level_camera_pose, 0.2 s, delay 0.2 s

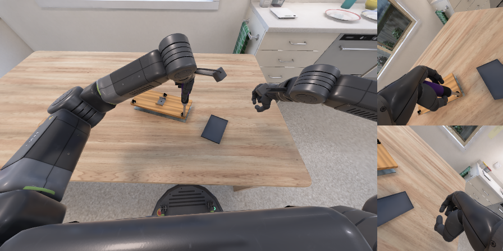R 273 397 344, 0 100 0, -6 0 100, 1, tips 17 35 106, 18 59 107, 6 43 74, -10 40 66, -21 39 60. L -9 356 369, -11 99 -1, -21 -3 -98, 32, tips 15 -23 124, 23 -71 125, 6 -71 126, -10 -40 69, -21 -39 60. Base. Head -3 53. Camera 559, 0 85 53, 100 0 0
R568599336500600500494500600001t500500500i500500500m500500500r500500500l500500500 L498589342489599499479497402032t500500500i500500500m500500500r500500500l500500500 B500500500 E500500

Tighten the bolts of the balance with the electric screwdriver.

Rm500500499 L498590342489599499479496402032t501499500r500500497l500500499
